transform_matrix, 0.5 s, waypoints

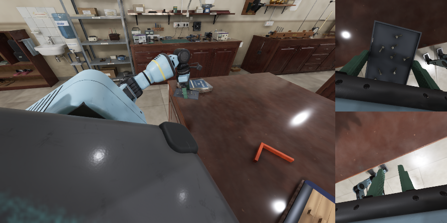R 300 -440 155, 0 -1 -100, -34 -94 1, 31. L 469 600 174, 21 -15 -97, -57 -82 0, 96. Base. Head 70 41. Camera 152 80 534, 26 71 -66, 94 -34 0
right matrix: 0.939 -0.344 -0.003 0.300 -0.344 -0.939 -0.005 -0.440 -0.001 0.006 -1.000 0.155; gripper: 0.031
left matrix: 0.792 -0.575 0.208 0.469 -0.556 -0.818 -0.146 0.600 0.254 0.000 -0.967 0.174; gripper: 0.096
base: 0.000 0.000 0.000
head: 1.221 0.714

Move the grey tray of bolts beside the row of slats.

right matrix: 0.939 -0.344 -0.002 0.300 -0.344 -0.939 -0.004 -0.440 0.000 0.005 -1.000 0.155
left matrix: 0.459 -0.881 0.118 0.496 -0.851 -0.474 -0.227 0.419 0.256 0.004 -0.967 0.141; gripper: 0.086
